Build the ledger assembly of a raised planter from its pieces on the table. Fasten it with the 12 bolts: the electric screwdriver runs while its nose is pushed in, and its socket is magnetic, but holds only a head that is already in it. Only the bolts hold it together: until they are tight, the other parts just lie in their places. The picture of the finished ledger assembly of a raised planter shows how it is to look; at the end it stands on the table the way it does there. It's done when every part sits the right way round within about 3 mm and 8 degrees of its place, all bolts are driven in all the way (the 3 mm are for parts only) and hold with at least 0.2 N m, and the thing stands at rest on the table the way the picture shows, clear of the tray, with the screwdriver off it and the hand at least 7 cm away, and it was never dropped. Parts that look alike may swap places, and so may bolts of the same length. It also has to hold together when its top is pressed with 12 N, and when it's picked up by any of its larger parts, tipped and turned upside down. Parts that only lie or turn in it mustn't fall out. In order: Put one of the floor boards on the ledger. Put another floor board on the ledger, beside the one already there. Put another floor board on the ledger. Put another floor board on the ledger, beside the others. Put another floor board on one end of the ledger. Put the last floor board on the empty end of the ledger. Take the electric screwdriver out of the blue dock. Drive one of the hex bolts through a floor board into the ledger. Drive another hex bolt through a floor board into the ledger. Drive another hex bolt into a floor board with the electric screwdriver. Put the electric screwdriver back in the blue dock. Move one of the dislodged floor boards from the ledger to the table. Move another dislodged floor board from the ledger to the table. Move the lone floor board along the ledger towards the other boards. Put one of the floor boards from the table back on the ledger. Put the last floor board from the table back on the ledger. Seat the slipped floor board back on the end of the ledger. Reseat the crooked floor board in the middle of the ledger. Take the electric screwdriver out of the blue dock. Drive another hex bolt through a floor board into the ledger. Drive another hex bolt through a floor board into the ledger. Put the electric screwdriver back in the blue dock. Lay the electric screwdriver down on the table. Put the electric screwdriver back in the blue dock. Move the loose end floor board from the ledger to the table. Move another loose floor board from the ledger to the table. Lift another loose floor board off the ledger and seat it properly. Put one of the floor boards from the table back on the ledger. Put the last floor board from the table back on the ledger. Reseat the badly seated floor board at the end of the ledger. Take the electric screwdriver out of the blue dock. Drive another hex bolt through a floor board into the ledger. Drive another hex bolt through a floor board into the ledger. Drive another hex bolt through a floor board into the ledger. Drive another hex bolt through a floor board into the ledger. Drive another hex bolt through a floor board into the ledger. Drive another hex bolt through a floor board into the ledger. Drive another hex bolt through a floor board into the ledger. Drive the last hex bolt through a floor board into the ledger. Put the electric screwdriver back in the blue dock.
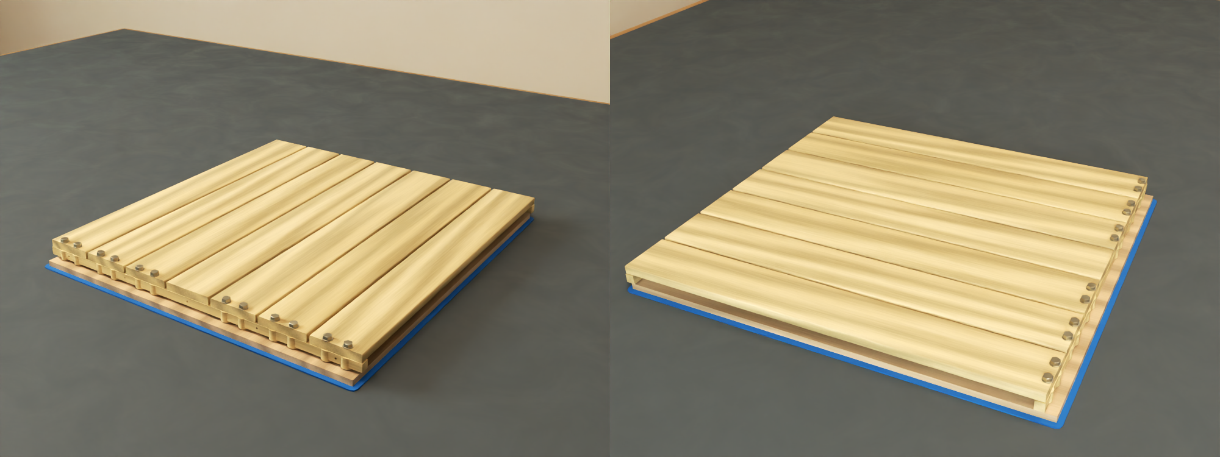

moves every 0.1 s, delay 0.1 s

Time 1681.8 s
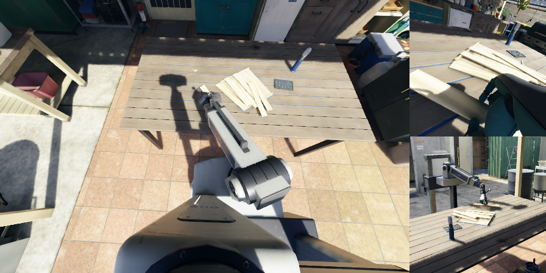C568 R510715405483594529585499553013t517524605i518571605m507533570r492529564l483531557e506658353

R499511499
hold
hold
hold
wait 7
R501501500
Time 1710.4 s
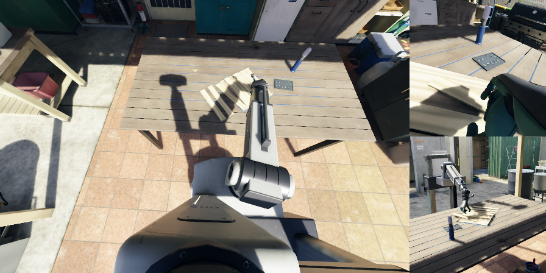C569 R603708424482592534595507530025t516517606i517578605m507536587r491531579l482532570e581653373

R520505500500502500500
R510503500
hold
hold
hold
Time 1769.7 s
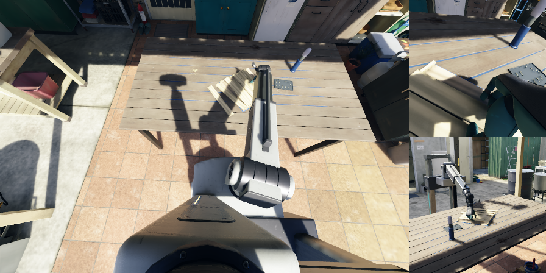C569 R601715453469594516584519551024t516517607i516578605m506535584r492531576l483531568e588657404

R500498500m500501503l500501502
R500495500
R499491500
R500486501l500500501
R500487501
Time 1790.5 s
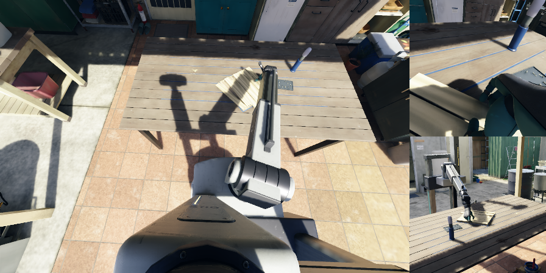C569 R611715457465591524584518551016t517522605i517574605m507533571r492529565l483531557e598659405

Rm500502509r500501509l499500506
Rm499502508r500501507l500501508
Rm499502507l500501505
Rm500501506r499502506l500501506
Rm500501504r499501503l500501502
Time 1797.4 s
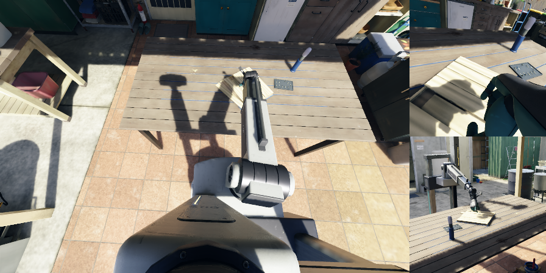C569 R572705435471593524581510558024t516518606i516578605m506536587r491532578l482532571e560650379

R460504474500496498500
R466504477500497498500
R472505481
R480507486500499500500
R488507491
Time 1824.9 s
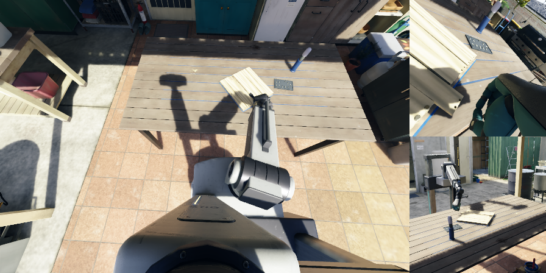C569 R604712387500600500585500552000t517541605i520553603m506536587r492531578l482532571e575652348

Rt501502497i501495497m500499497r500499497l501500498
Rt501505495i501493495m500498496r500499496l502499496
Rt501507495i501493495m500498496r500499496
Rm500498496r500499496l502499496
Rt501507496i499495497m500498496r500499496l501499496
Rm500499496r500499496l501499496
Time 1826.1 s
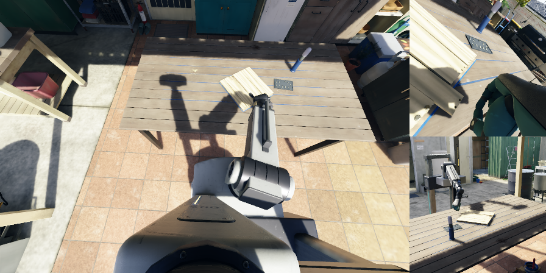C569 R604712387500600500585500552000t517541603i520551601m507531573r492528566l483530558e575652348

Rm500500497l500501499
Rm500501498
Rm500501498r500501498
hold
Rl501500500
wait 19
R500500501r499500499
R496500507495500498500t501501500i500501499m500500503r499500502l500500502
R492500514490500496500t500489504i498515503m500501505r499499506l500500508
R490499517488500495500t499480504i497522504m500503514r499501510l499501509
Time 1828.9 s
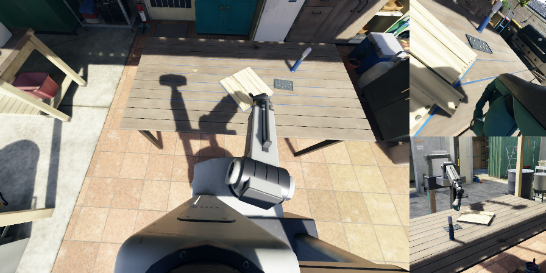C569 R592716388503600493586501551000t517540604i520554602m507533572r492529567l483531559e562655352

R489498516488500495500t498479502i497524503m500502508r500501507l499501511
R488498516488500495500t499485500m500501505r500501504
R489498516488500496500m499502506r500501503
R493498511492500498500r500501503
Rl501501502
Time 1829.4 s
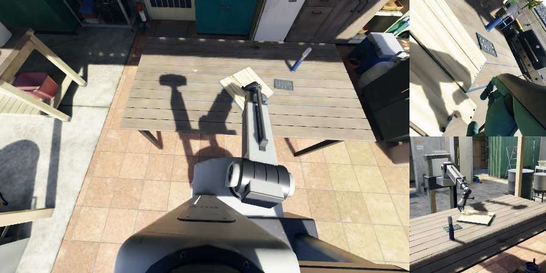C569 R597711397510596473586505551024t516518606i517578605m506536585r492530576l481532569e566652370

hold
R501501500500500500500
R500501501
R500500501
hold
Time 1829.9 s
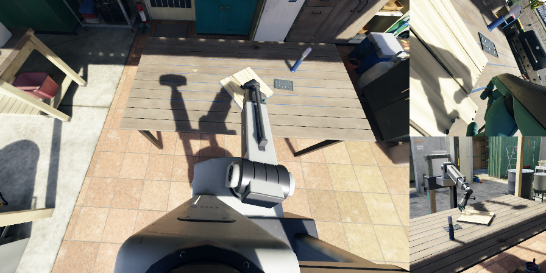C569 R597711397511596473586505551025t516518606i517578605m506536587r492531578l482532570e566652370

hold
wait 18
R500502501
R500505501
R501507500
R501508500
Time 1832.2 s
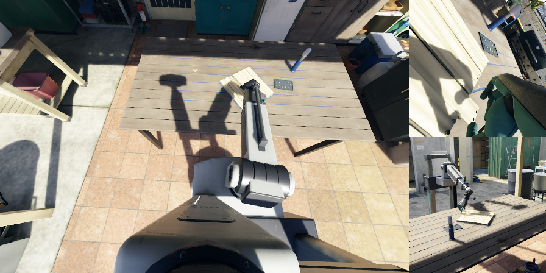C569 R597712397511596473586505551025t516518606i517578605m506536587r492531578l482532570e566654370

R501505501
R501502501
hold
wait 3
R500501501
R500502501
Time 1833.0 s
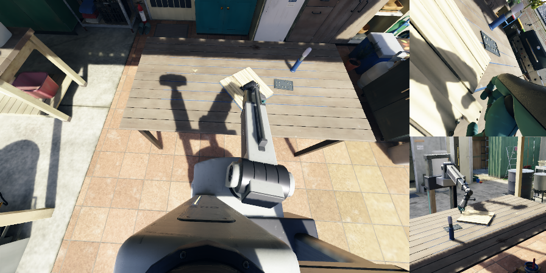C569 R597714397511596473586505551025t516518606i517578605m506536587r492531578l482532570e566655370

R500503501
hold
R501502500
R501503500
R501503500
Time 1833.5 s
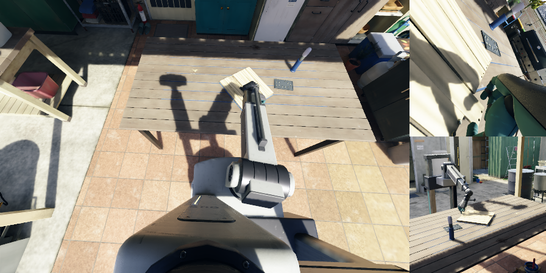C569 R598715397511596473586505551025t516518606i517578605m506536587r492531578l482532570e566656370

R501503500
R501503500
hold
R500501501
hold
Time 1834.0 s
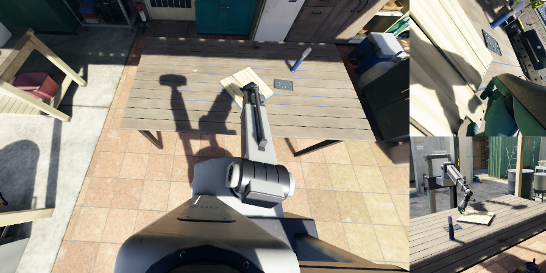C569 R598717397511596473586505551025t516518606i517578605m506536587r492531578l482532570e566657370

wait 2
Rt500502499i500498500
Rt501504498i500495500
R501500500t501504498
Rt500504498i500495500
Rt500505499i500495500
Rt500501500i500499500
Rt501504499i501496498m500499498r500500498l500500499
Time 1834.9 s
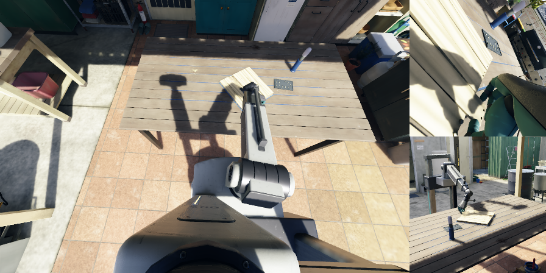C569 R598716397511596473586505551018t517522605i517574605m506536586r492531578l482532570e566657370

Rt500507498i501493497m501498496r500499496l501499496
Rt501509498i502491497m501498496l502499496
Ri501491497m501498496r500499496l502500496
R500501501m500498496r500499496l502500496
Rt501509497m500498496r500499496l501499496
Rm500499496r500499496l501499496
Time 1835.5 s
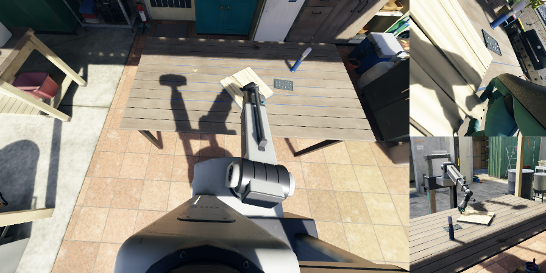C569 R598716397511596473586505551015t517523605i517573605m507533580r492529572l484531563e566657370

Rm500499496r500499496l500499496
Rm500499496r500499496
Rm500499496r500499496l500500497
Rm500499496r500500496
Rm500500497
Rm500500497r500500497l501501499
Rm500501498r500500497
Rm500501498
Rr499501498
R502501498
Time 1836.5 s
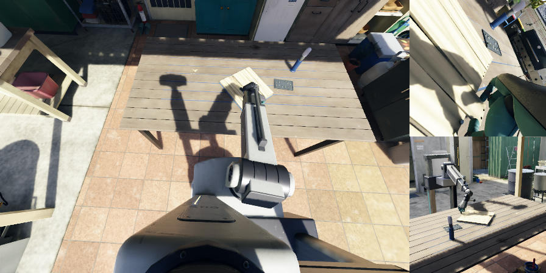C569 R598716397511596473586505551015t517523605i517573605m507532570r492528564l484531556e566657370

R504501494l500500501
R506500490
R507500488
R508500487
R509500486
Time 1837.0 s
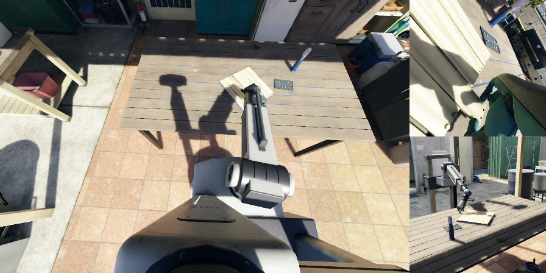C569 R600716392511596473586505551015t517523605i517573605m507533570r492529564l483531557e569656365

R510500485
R510500484
R510500483
R509500483
R509500483
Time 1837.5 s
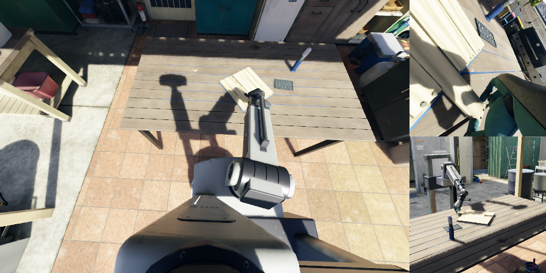C569 R606716382510596473586505551015t517523605i517573605m507533570r492529564l483531557e572656356

R510500482499501500500t500509497
R511500483
R511500484
R510500485
R509501486
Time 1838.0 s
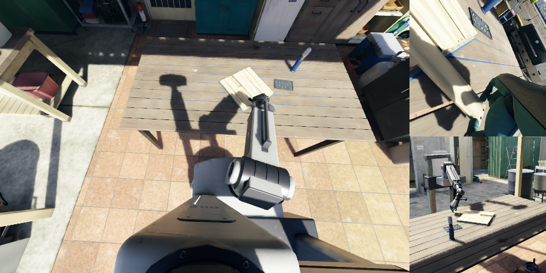C569 R611716374510596473586505550015t517523605i517573605m507533570r492529564l483531557e577655348

R508502487
R507502489
R506502490
R506502492
R503501496
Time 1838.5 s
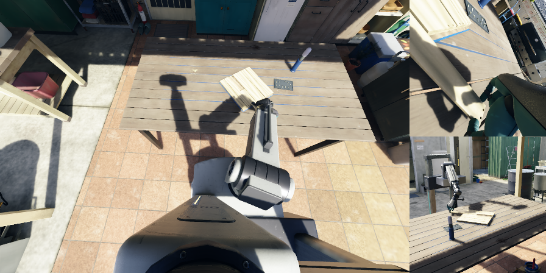C569 R615717367510596473586505550015t517523605i517573605m507533570r492529564l483531557e579656343

hold
hold
Rt501505499i501495499
R501501501t500504500
Rt500504500i500496500
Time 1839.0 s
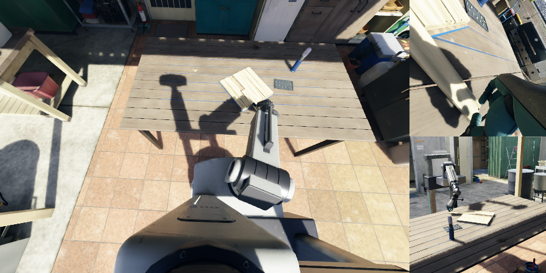C569 R615717366510596472586505550000t518533602i519563602m507532570r492529564l483531557e579656342

R500500501t500504499i500496500
Rt501505498i501495499
Rt501505499i501495499
Rt500505499i501495499
Rt500505500i501495499
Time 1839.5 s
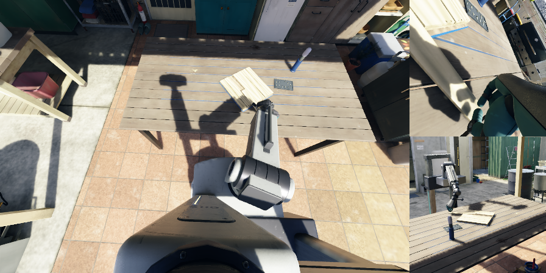C569 R615717366510596472586505550000t518541601i520556601m507532570r492529564l483531557e579656342

Rt500504499
Rt499498502i499503501m500500503r500500502l500500502
Rt498486505i498514503m500501510r500500503l500500508
Rt498479506i497522504m500503512r500501508l500501512
Rt498480504i497520503m499503512l500500507
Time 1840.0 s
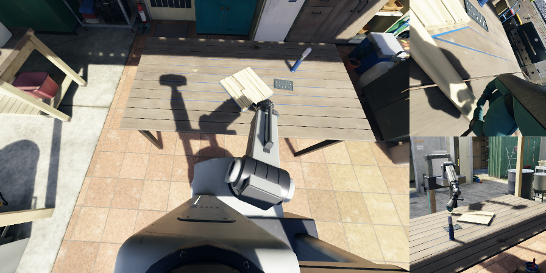C569 R615717366510596472586505550000t517535604i519563603m507533576r492529567l482531561e579656342

Rt499487502i498512501m499503508
Rt500493500r499501503l500501502
hold
Rr500501503l500501502
Rr500501503l500501502
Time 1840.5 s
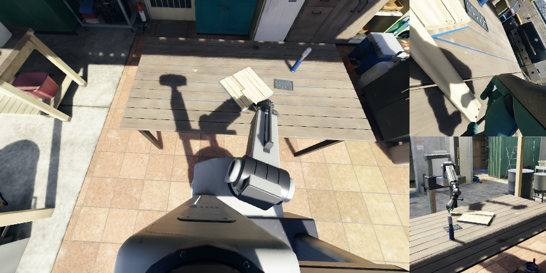C569 R615717366510596472586505550025t516517607i516579605m506536586r491531576l482532567e579656342

Rl500501502
R500496501l500500503
R500492501
R499488501
R499485501
R500489501
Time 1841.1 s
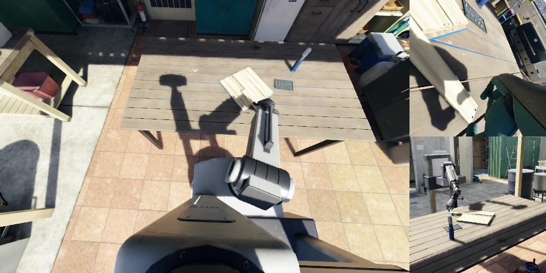C569 R615712366510596472586505550025t516517607i516579605m506536586r491531578l482532570e579651342

hold
hold
hold
hold
R500499505501500501500
R501497513503500502500
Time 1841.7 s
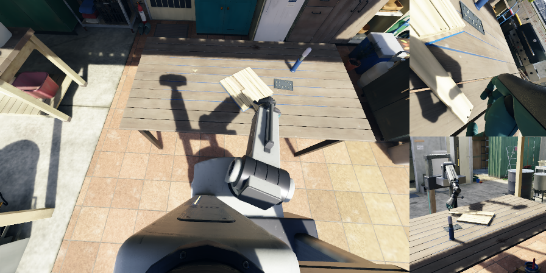C569 R615711367510596473586505550025t516517607i516579605m506536586r491531578l482532570e579650343

R499496520507500504500
R495496523512501507500
R491498523514501509500
R489499523515501509500
R488499523515501509500
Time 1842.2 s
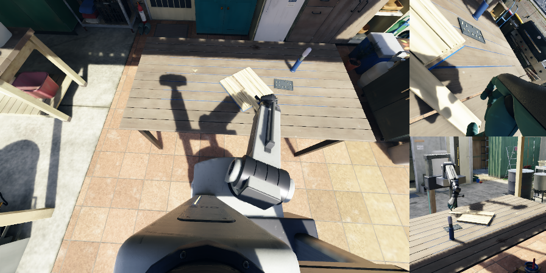C569 R611709379498600493586506551025t516517607i516579605m506536586r491531578l482532570e581648344

R487499521515501509500
R486500520515501510500
R485502520516501510500
R485503520515501509500
R484503520515501510500
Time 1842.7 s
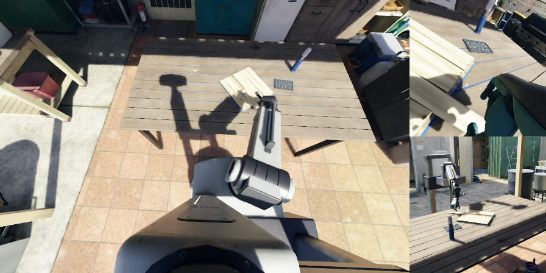C569 R603709390483597518586506551025t516517607i516579605m506536586r491531578l482532570e581651343

R484503518514501509500
R487504515511501507500
R491503511507501504500
hold
R499501501501500501500
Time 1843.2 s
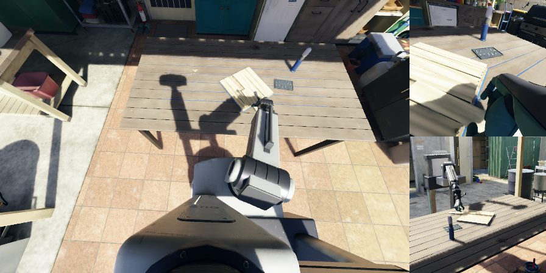C569 R597710399472589536586507550025t516517607i516579605m506536586r491531578l482532570e580655343

hold
hold
hold
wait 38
R500503501
R500507501500499500500
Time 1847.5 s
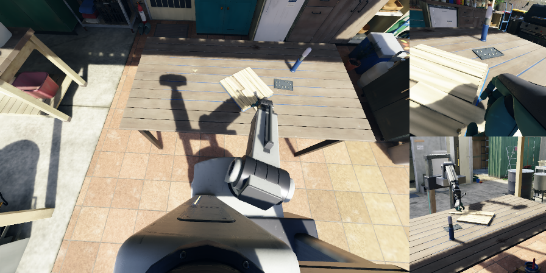C569 R596711399472589536586507551025t516517607i516579605m506536586r491531578l482532570e580655343

R500510500500498500500
R501510500
R501507500500499500500
hold
hold
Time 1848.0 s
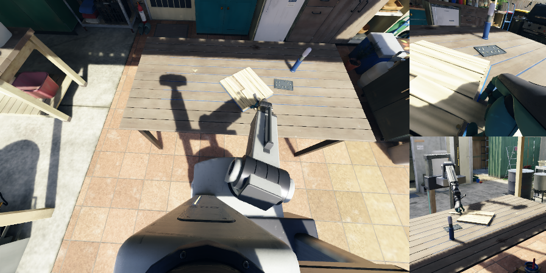C569 R596715398471589535585507553025t516517607i516579605m506536586r491531578l482532570e580659343

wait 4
R500501501
R500502501
R500503501
R500503500
R500502500
R501502500
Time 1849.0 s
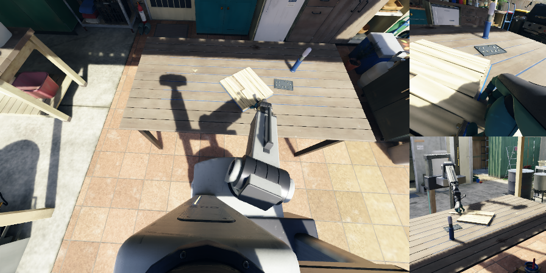C569 R596716398471589535585507553025t516517607i516579605m506536586r491531578l482532570e580659343

R501503501
hold
R500502501
hold
hold
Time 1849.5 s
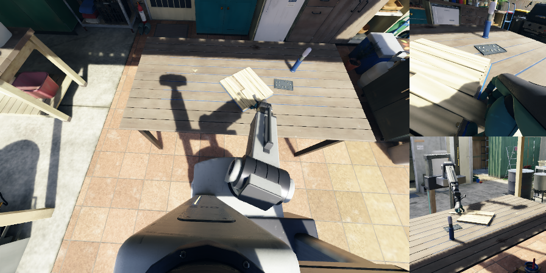C569 R596717398471589535585507553025t516517607i516579605m506536586r491531578l482532570e581660343

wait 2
Rt500502499i500498500
Rt500504498i500496500
Rt501504498i501495500
Rt501504498i501495500
Rt501504499i501495500
Rt500505499i500495500
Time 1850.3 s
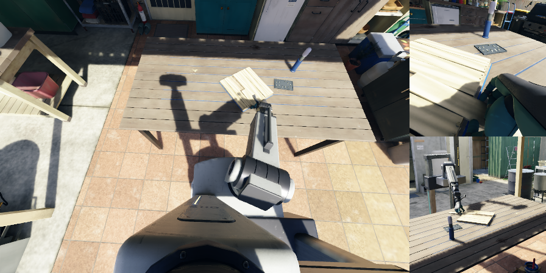C569 R596717398471589535585507553018t517522605i517573606m506536586r491531578l482532570e581660343

Rt500502500i500498499
Rt500505499i500495498m500499497r500499497l501500498
Rt500509497i501491496m501498496r500499496l502499496
Rm501498496r500499496
Rt501510497i502491497m500498496r500499496l502500496
Rm500498496r500499496l502500496
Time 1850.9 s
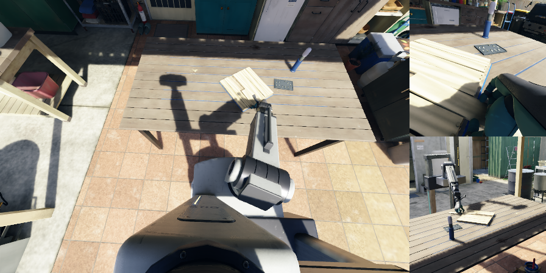C569 R586720397471589536585507552014t517523605i517571604m507534582r492530574l483531566e569663341

R500502501500500500500m500499496r500499496l501499496
Rm500499496r500499496l501499496
Ri500494498m500499496r500499496l500499496
Rm500499496r500499496
Rm500499496r500499496l500500498
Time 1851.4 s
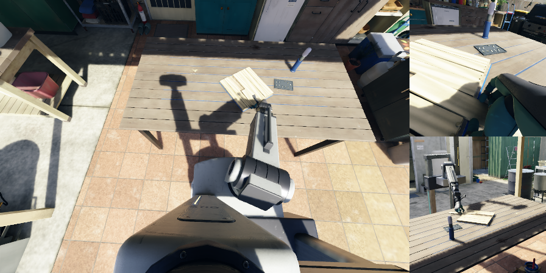C569 R586720397472589536585506552013t517523605i518571604m507532575r492529569l483530559e569663341

Rt501509496m500500496r500500496l500501498
Ri501493499r500500496
Rm500500497
R500501501m500500498r500500497
R500498501
R500494501
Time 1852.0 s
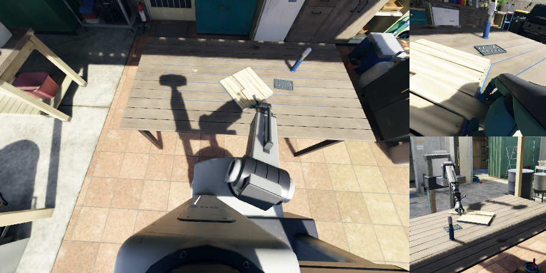C569 R585719397472589536585506552013t517524605i518571605m507532570r492528565l483531557e569663341

R500492501t500510497i501491497
R500490500t500509497i501490496
R500488500
R500487501
R500486501
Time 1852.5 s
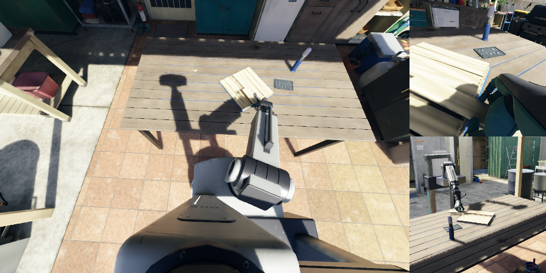C569 R596711398471589536585507553012t517524604i517572606m507532570r492528564l483531557e580655342

R500487501
R501492501
hold
hold
hold
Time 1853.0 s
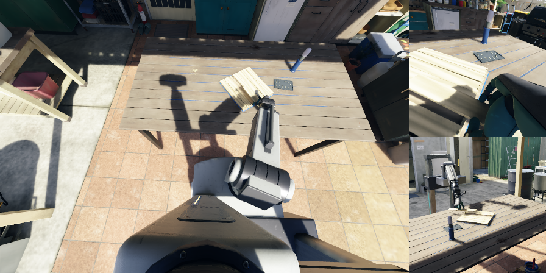C569 R596707398471589536585507553012t517524604i517572606m507532570r492528564l483531557e580652342

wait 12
R500500501
R497498507500500499500
R493496515
R487496523501500498500
R482496530501500496500t499509497
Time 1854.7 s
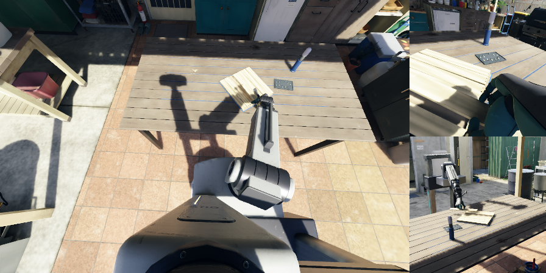C569 R581708404474589537586504552012t517524604i517572606m507532570r492528564l483531557e566654345

R478498537501500496500
R475501542501500496500
R474504543501499496500
R474506540501499496500
R477509535501500496500i502489495
